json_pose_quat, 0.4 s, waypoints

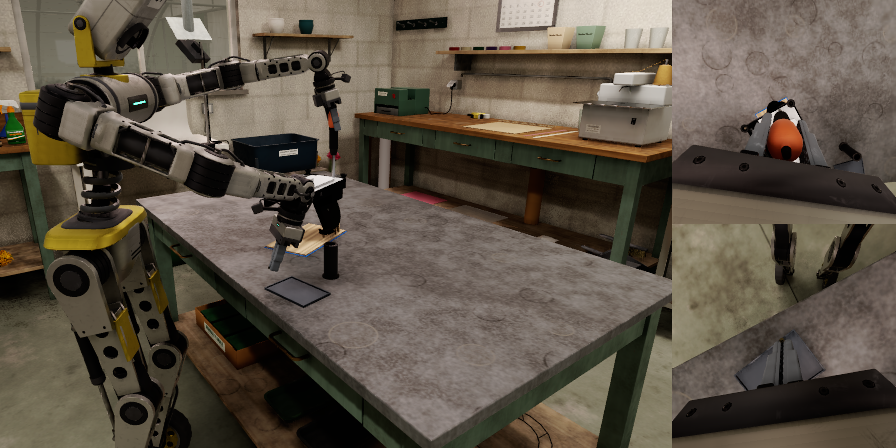R 420 -40 832, -32 -12 -94, -36 93 1, 2. L 577 430 1123, 25 9 -97, 33 -94 0, 34. Base. Camera 567 -1196 1336, 1 95 -32, 100 -1 0
{"right": {"position": [0.420, -0.040, 0.832], "rotation": [0.169, 0.180, -0.969, 0.029], "gripper": 0.002}, "left": {"position": [0.577, 0.430, 1.123], "rotation": [0.023, -0.977, -0.166, -0.130], "gripper": 0.034}, "base": [0.000, 0.000, 0.000]}

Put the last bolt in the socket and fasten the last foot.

{"right": {"position": [0.415, -0.039, 0.837], "rotation": [0.254, -0.042, -0.966, -0.013], "gripper": 0.000}, "left": {"position": [0.577, 0.431, 1.117], "rotation": [0.022, -0.978, -0.165, -0.128], "gripper": 0.024}}
